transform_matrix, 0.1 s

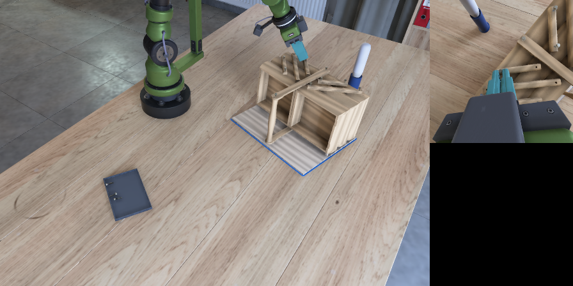R 360 241 957, 41 30 -86, 55 -84 -4, 6. Camera 708 -728 1533, -41 59 -69, 82 57 1
matrix: 0.730 0.547 0.409 0.360 0.457 -0.836 0.304 0.241 0.508 -0.035 -0.860 0.957; gripper: 0.006

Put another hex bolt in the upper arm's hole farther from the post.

matrix: 0.733 0.548 0.404 0.359 0.459 -0.836 0.300 0.241 0.502 -0.034 -0.864 0.957; gripper: 0.000
